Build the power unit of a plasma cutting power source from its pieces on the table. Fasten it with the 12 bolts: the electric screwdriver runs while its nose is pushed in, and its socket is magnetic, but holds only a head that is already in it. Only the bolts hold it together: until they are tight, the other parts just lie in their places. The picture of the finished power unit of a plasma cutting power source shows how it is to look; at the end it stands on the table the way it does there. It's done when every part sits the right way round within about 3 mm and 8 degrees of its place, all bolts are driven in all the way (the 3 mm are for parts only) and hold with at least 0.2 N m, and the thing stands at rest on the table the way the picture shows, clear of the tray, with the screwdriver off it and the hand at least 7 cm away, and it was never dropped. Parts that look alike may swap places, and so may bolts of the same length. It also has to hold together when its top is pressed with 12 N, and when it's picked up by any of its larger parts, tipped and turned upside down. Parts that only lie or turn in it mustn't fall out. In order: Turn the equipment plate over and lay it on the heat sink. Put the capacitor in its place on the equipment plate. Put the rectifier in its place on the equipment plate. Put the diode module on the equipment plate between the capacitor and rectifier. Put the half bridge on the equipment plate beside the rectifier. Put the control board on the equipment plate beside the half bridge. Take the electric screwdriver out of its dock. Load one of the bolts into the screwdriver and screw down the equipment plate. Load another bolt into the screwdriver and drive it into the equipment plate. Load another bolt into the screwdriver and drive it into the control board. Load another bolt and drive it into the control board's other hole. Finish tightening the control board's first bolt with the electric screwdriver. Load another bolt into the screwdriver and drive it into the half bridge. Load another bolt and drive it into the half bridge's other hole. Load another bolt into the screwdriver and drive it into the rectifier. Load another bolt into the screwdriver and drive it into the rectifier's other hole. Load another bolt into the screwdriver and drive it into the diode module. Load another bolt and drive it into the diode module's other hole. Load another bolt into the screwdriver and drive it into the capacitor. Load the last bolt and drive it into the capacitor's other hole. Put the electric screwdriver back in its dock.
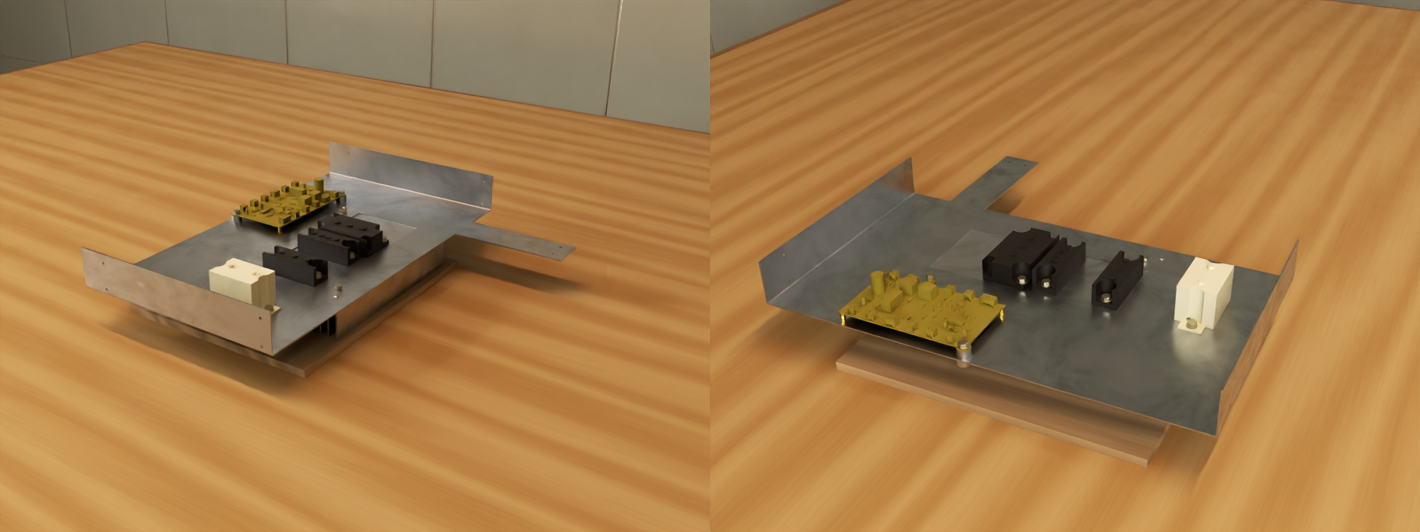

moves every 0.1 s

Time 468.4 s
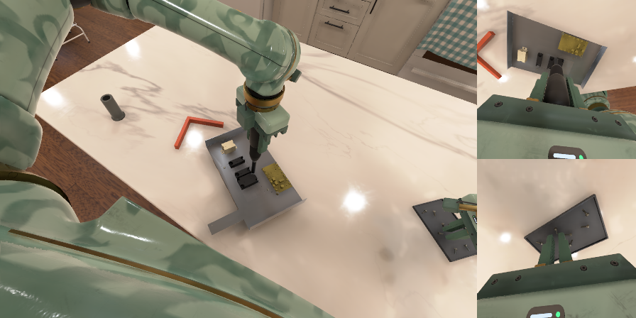C558 R633645280514599498512501599009e611585212 L509601325496600498551500414034e443526337 E528558

L499502499
L499501499
L500501499
hold
L500500500
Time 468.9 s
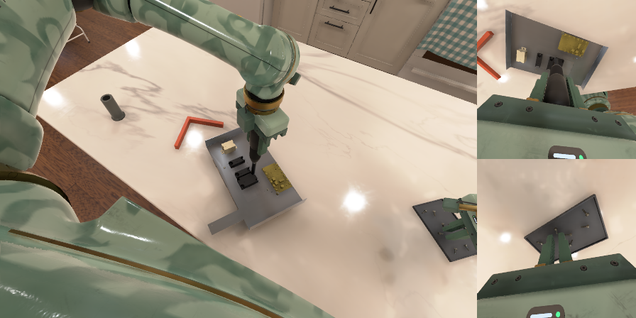C558 R633645280514599498512501599009e611585212 L509602325496600498551500414034e443527337 E528558

L499500500
L499501499
hold
L500500499
L500500500
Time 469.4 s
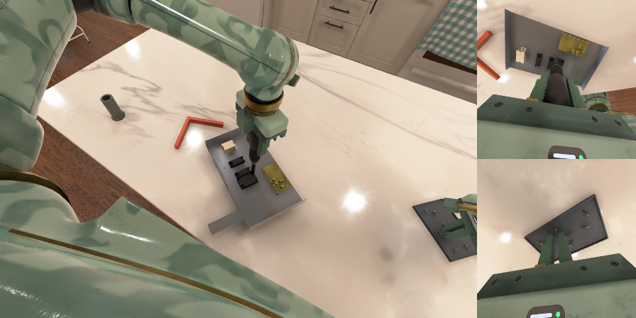C558 R633645280514599498512501599009e611585212 L509603325496600498551500414034e443528337 E528558

L500501500
hold
hold
L500500500
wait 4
L499499500
hold
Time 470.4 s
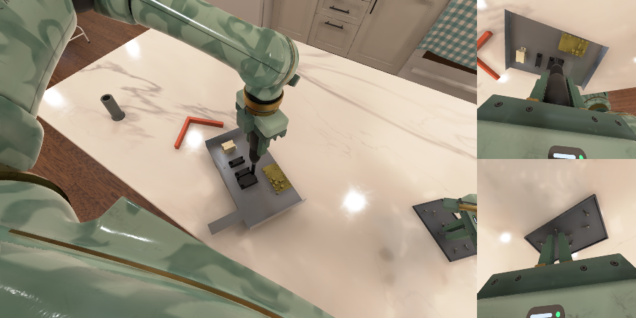C558 R633645280514599498512501599009e611585212 L509603325496600498551500414034e443528337 E528558

hold
L500499499
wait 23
L500499500
hold
hold
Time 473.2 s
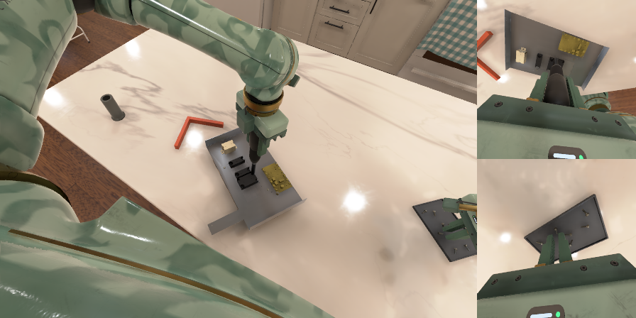C558 R633645280514599498512501599009e611585212 L509604325496600498551500414034e443528337 E528558

L500500499
L500501499
hold
L500500500
hold
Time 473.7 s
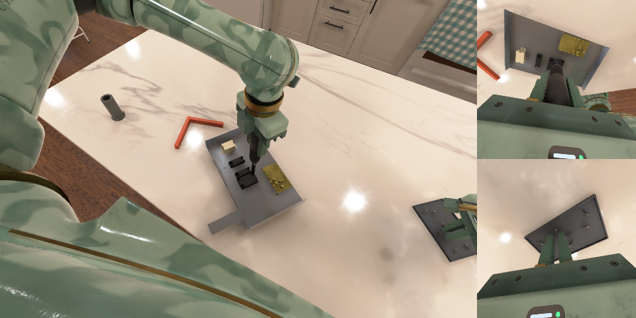C558 R633645280514599498512501599009e611585212 L509604325496600498551500414034e443528337 E528558

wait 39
L500501499
L500502499
hold
L500502500
hold
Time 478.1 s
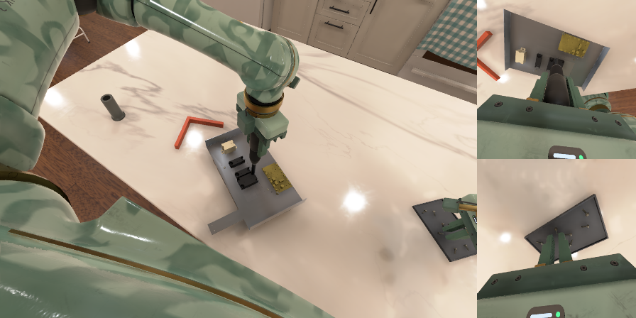C558 R633645280514599498512501599009e611585212 L509604325496600498551500414034e444528337 E528558

L500502500
hold
L500503499
hold
L499502500
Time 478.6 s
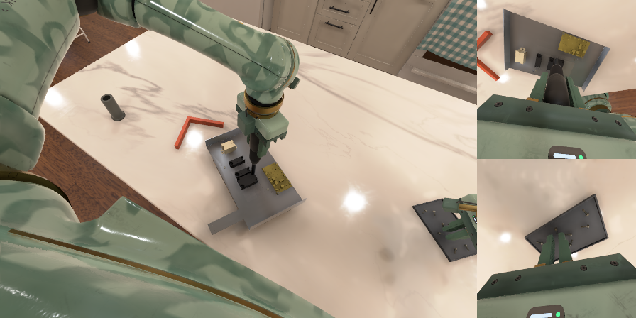C558 R633645280514599498512501599009e611585212 L509605325496600498551501414034e444528337 E528558

hold
hold
L500503499
hold
hold
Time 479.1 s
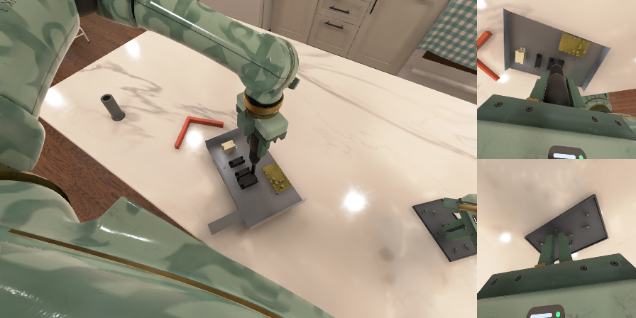C558 R633645280514599498512501599009e611585212 L509605325496600498551501414034e444529337 E528558

hold
hold
hold
hold
hold
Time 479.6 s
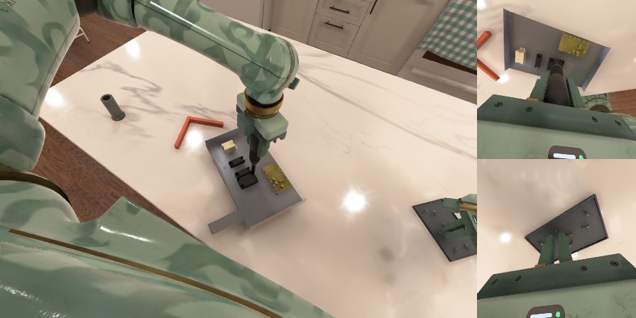C558 R633645280514599498512501599009e611585212 L509605325496600498551500414034e444529337 E528558

hold
hold
R500501501 L500502500
R499502501 L500503500
R499502501
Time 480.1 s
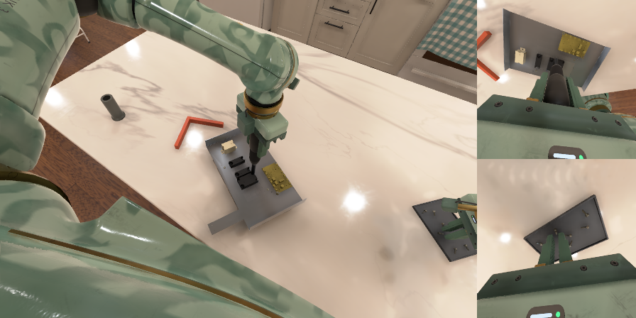C558 R633645280514599498512501599009e611585212 L509605325496600498551500414034e444529337 E528558

R499503501
R499504501
R499504501
R499503501 L500503499
R499503500
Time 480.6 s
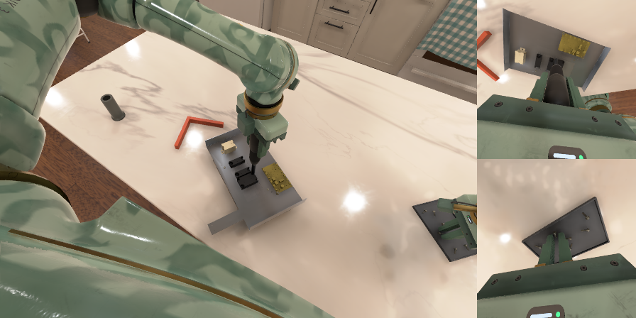C558 R632647280514599498512501599009e610586213 L509605325496600498551500414034e444529337 E528558

hold
R500502500
R500502500499499500490 L500503500
hold
hold
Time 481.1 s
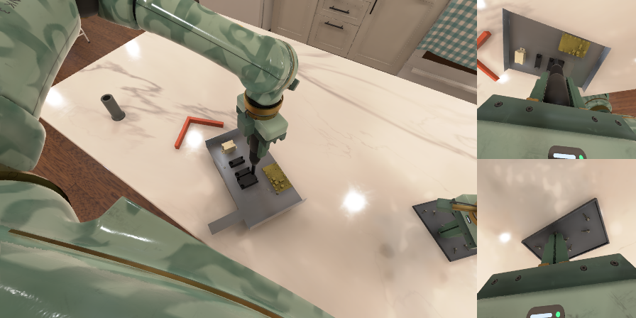C558 R632648281514599497511501599001e610586213 L509606325496600498551500414034e444529337 E528558

hold
hold
hold
L500503500
hold
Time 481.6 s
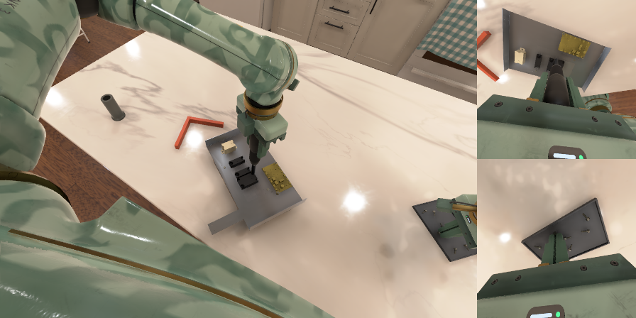C558 R632648281514599497511501599001e610586213 L509606325496600498551500414034e444529338 E528558

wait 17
L500503499
hold
hold
hold
hold
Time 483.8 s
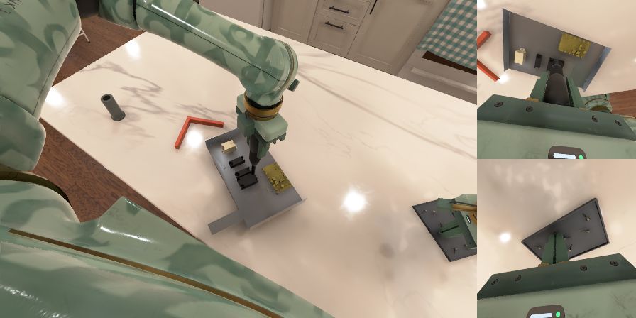C558 R632648281514599497511501599001e610586213 L509606325496600498551500414034e444529337 E528558

hold
hold
hold
hold
hold
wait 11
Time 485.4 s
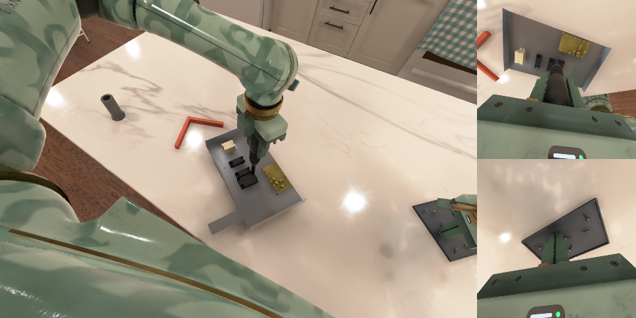C558 R632648281514599497511501599001e610586213 L509606325496600498551500414034e444529337 E528558

R500500499 L500502500
R500497499 L500500500
R498491500501501500500 L500495500
R494485502503502502500 L499490499
R486481504506505505500 L503482498500501500500
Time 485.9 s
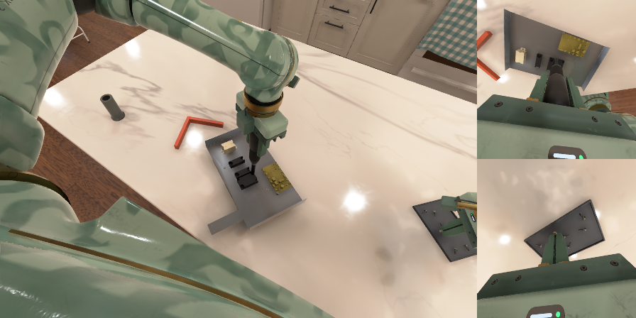C558 R630643281512599500513498599001e611585211 L509603325496600498551500414034e443528337 E528558

R476478507511508509500 L510474495500504500500
R465479510515511514500 L520473492500508500500
R458481513518513517500 L530474491500511500500
R453482515519515520500e490512476 L537475489500514500500
R451483513519515522500 L540476487500515500500
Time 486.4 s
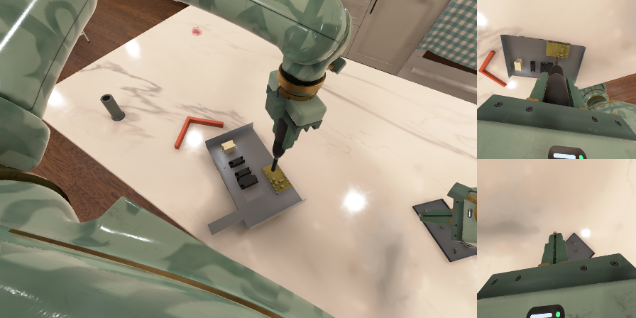C558 R609632288488595530540477589001e610588201 L524590320495600498533500406034e455520335 E528558

R451484512518514523500 L542478486501516499500
R451485512517513524500 L544478486501516499500
R453486512516511525500e473522483 L543481486500516499500
R454487512516510526500 L542484484500516499500
R453489512515510527500 L541487484500516499500
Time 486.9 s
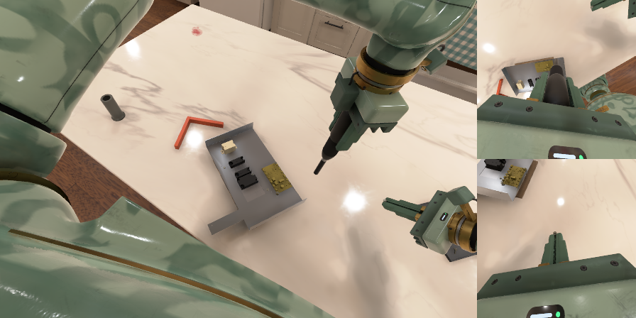C558 R584625294460568561569478569001e597598191 L549580312495600500503500400034e477517328 E528558

R455490511514509528500 L541490485500516499500
R457492511513507527500e457523495 L537494487500514499500
R461494511511505525500 L530499489501511499500
R467496509509504520500 L521504492501509499500
R478497505506503513500 L511509496
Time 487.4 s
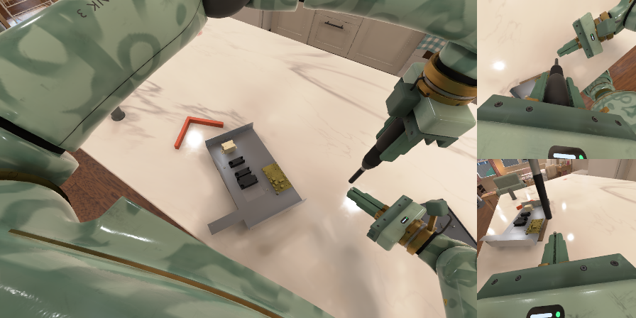C558 R564621300445532577581498558001e577608189 L565579306496600501481500402034e494521319 E528558

R488498502503501508500 L504509499500502500500
R495499500 L501507500
L500503500
hold
L499499500
hold
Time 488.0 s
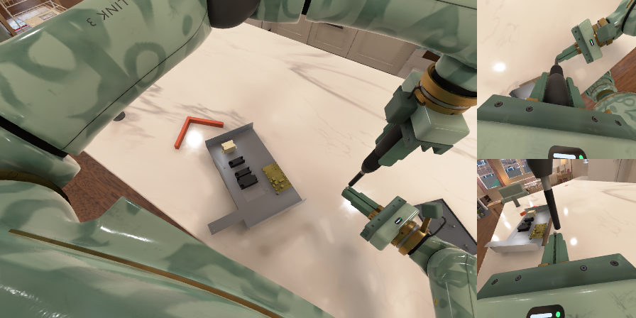C558 R563621300444529578581501558001e574609189 L566582306495600501480500402034e495523318 E528558

hold
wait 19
L499499499
L498499498
L497500497
L497500497
